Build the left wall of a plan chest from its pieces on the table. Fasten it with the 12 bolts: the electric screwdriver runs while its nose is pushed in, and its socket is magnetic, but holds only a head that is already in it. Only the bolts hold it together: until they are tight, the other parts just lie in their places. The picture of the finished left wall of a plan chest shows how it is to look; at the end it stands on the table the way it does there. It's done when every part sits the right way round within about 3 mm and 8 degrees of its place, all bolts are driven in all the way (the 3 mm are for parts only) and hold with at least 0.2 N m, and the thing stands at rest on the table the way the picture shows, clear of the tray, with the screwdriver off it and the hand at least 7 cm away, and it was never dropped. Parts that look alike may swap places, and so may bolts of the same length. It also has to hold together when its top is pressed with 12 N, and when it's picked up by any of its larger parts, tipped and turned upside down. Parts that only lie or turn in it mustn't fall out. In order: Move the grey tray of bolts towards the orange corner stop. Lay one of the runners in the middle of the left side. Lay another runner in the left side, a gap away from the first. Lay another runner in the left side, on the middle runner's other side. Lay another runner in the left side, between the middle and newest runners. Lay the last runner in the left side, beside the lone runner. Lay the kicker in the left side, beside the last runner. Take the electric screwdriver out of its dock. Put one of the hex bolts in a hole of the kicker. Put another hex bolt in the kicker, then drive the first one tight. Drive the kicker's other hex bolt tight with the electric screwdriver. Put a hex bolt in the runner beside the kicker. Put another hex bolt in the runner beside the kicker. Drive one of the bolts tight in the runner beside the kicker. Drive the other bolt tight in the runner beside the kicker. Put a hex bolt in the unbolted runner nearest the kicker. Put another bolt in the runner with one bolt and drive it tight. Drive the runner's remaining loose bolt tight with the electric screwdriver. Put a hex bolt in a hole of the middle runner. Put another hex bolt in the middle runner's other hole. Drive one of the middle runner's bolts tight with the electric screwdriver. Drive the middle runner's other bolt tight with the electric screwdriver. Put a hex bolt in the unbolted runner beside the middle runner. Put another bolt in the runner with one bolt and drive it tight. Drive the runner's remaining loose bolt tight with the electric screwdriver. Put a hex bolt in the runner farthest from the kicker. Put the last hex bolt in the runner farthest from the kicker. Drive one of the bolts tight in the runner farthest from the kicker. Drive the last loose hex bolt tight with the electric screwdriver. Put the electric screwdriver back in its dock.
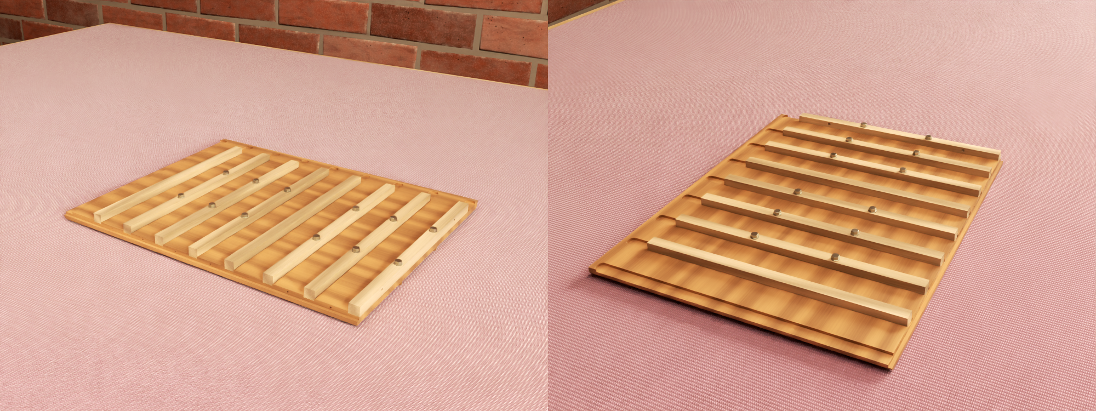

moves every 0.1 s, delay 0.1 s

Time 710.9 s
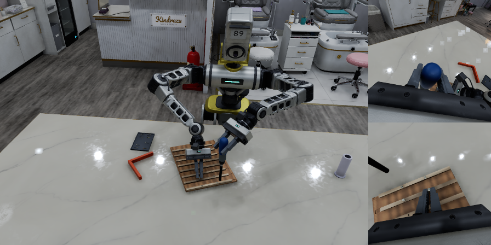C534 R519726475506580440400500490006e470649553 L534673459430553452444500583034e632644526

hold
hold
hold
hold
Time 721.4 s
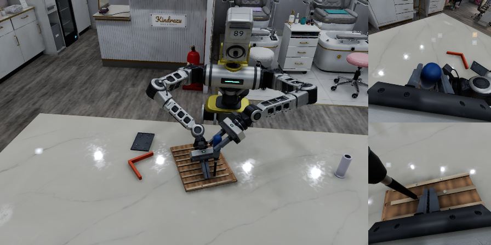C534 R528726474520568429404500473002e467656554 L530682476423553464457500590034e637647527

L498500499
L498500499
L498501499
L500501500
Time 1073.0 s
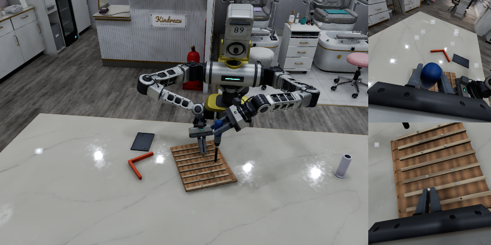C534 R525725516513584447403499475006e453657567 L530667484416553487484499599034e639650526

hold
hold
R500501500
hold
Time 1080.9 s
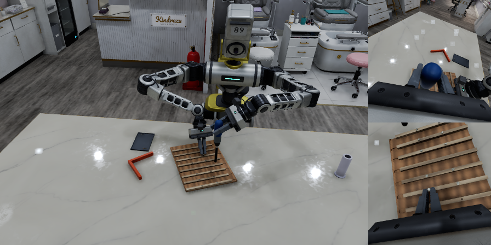C534 R525726516514585450403501475006e453657567 L530667484416553487484499599034e639650526

R500500501500500500508
hold
R500500500
hold
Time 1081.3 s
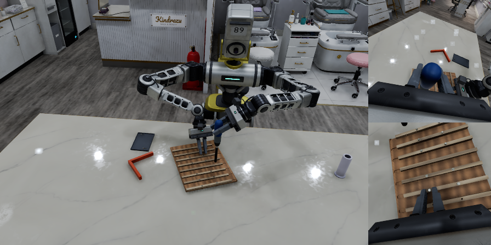C534 R525726516514585450403501475014e453657567 L530667484416553487484499599034e639650526

R500499501
R500496502 L500499501
R499491502 L499500505500501500500
R497487501498500500500 L497502510500502500500
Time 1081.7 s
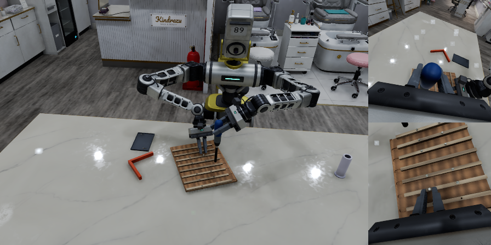C534 R525724516514585450403501475014e453656568 L530668485416553487485499599034e639650526

R494486498495499499500 L494504517500503500500
R491489494491499498500 L491506525500504500500
R488495490488500497500 L488508534500506500500
R488502490488500497500 L487510541500507500500
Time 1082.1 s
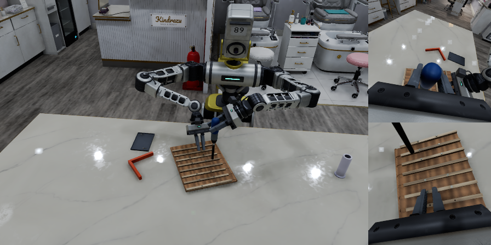C534 R521720514516578440403500474014e449657574 L526670496415552493491500600034e640650526

R489509491490499498500 L487513542500507500500
R491513493491499498500 L488514537500506500500
R496513496 L490515529500505500500
R499511499498500499492 L492513521500503500500
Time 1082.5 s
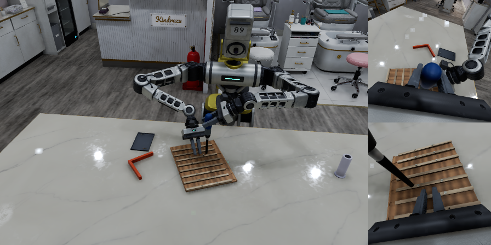C534 R518725511519570431404500473014e446663579 L521677512415552500500500600034e638651526

R501508499 L496510512
R500506500 L498507505500501500500
R500504501 L500504501
hold
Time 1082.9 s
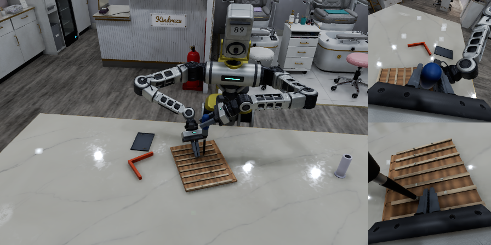C534 R518726510520568430404500473002e446664579 L519680515415552502502500600034e638652525

R499505501
L500500499
hold
hold
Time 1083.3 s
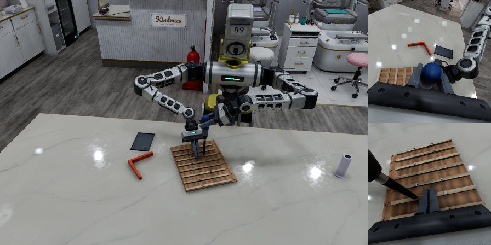C534 R518726510520568430404500473002e446664579 L519680515415552502502500600034e638652525

hold
hold
hold
hold
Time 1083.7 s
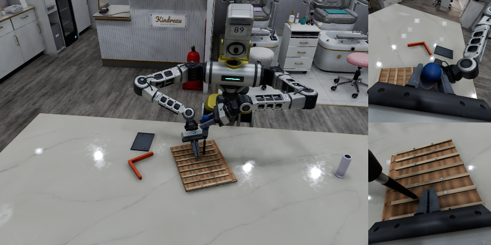C534 R518726510520568430404500473002e446664579 L519680515415552502502500600034e638652525

hold
hold
hold
hold
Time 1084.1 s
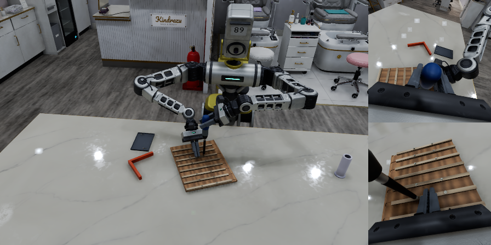C534 R518726510520568430404500473002e446664579 L519680515415552502502500600034e638652525

hold
hold
hold
hold
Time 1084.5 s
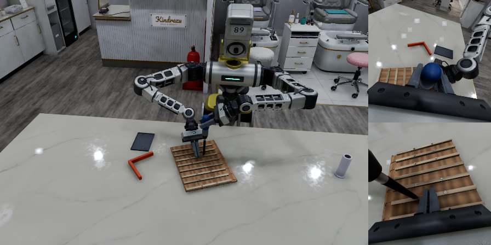C534 R518726510520568430404500473002e446664579 L519680515415552502502500600034e638652525

hold
hold
hold
hold
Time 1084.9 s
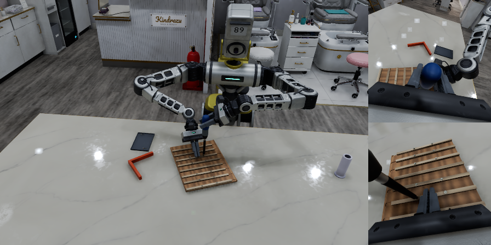C534 R518726510520568430404500473002e446664579 L519680515415552502502500600034e638652525

hold
hold
hold
hold
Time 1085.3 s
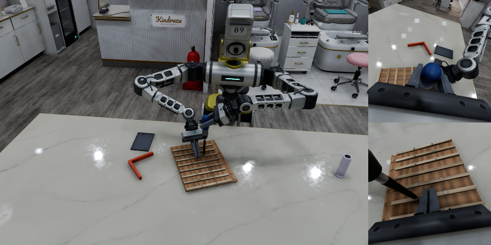C534 R518726510520568430404500473002e446664579 L519680515415552502502500600034e638652525

hold
hold
hold
hold
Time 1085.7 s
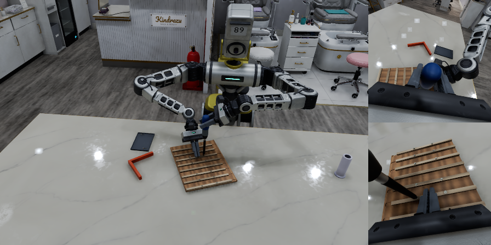C534 R518726510520568430404500473002e446664579 L519680515415552502502500600034e638652525

hold
hold
hold
hold
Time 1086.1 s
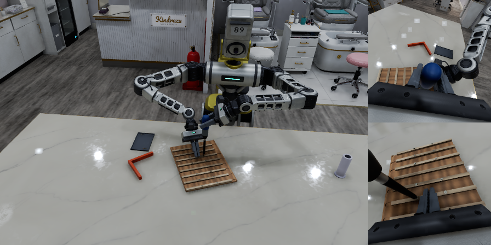C534 R518726510520568430404500473002e446664579 L519680515415552502502500600034e638652525

hold
hold
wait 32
L501501500
L501503500
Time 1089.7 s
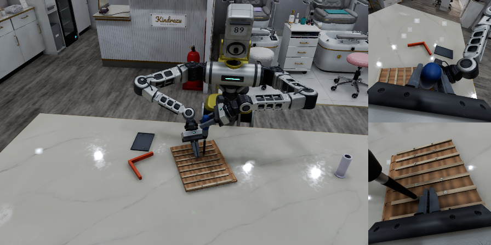C534 R518726510520568430404500473002e446664579 L519680515415552502502500600034e638652525

hold
L500502499
L499501499
L499501499
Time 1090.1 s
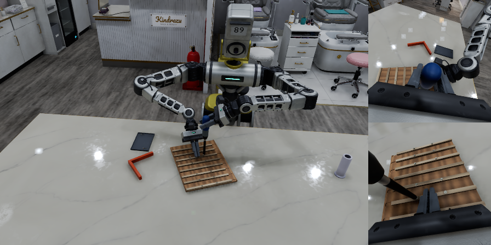C534 R518726510520568430404500473002e446664579 L520681515415552502502500600034e638653525

L498500499
L497500499
L497500499
L498500499
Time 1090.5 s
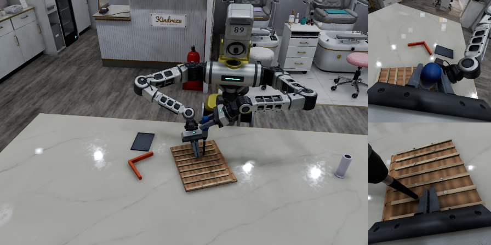C534 R518726510520568430404500473002e446664579 L519682515415552502502500600034e637653525

L500501500
L502501500
L502501500
L501501500
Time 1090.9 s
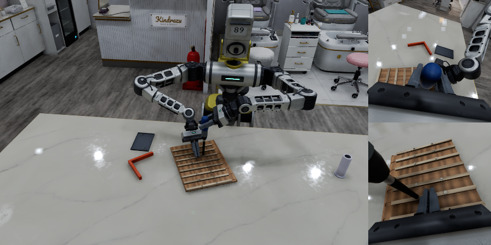C534 R518726510520568430404500473002e446664579 L519682514415552502502500600034e637653525

hold
hold
hold
hold
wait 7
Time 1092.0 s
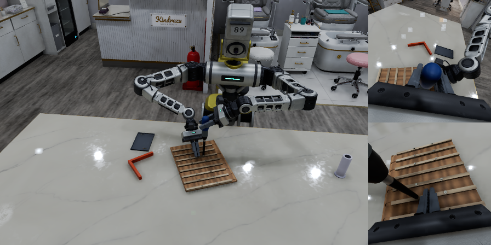C534 R518726510520568430404500473002e446664579 L519682515415552501502500600034e637653525

hold
hold
hold
hold
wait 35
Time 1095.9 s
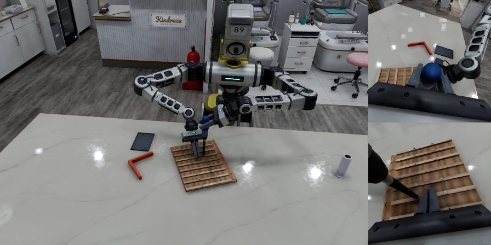C534 R518726510520568430404500473002e446664579 L519682515415552501502500600034e637653525

L500501500
L500501502
L500501503
L500501502
L500501502
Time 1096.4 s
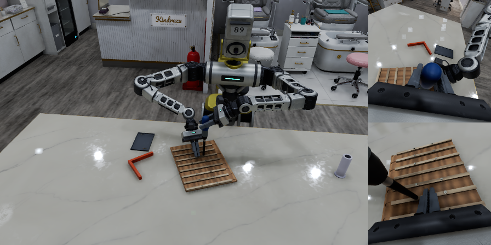C534 R518726510520568430404500473002e446664579 L519682515415552501502501600034e638653525

hold
L500500500
L499500499
L499500498
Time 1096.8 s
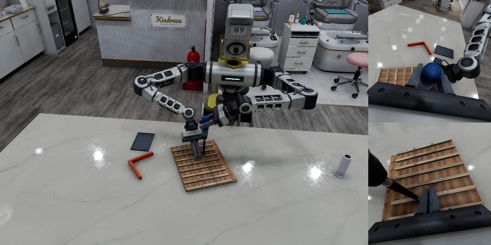C534 R518726510520568430404500473002e446664579 L519682515415552501502501600034e637653525

L499499498
hold
hold
hold
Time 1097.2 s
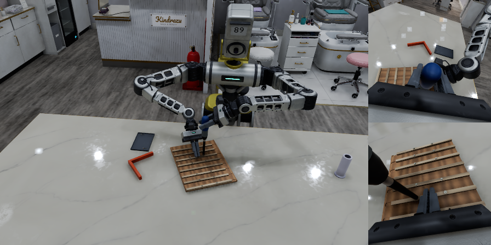C534 R518726510520568430404500473002e446664579 L519682515415553502502500600034e637653525

hold
hold
hold
hold
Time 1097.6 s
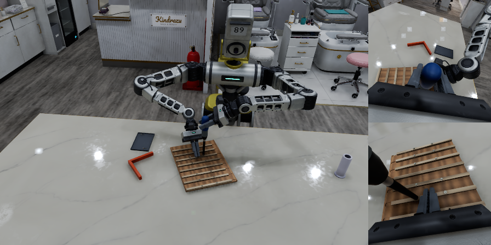C534 R518726510520568430404500473002e446664579 L519682515415552502502500600034e637653525

hold
hold
hold
hold
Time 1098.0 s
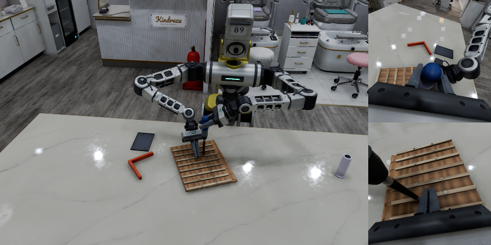C534 R518726510520568430404500473002e446664579 L519682515415552502502500600034e637653525

hold
hold
hold
hold
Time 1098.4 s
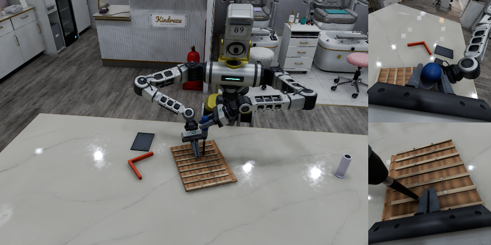C534 R518726510520568430404500473002e446664579 L519682515415552502502500600034e637653525

hold
hold
hold
hold
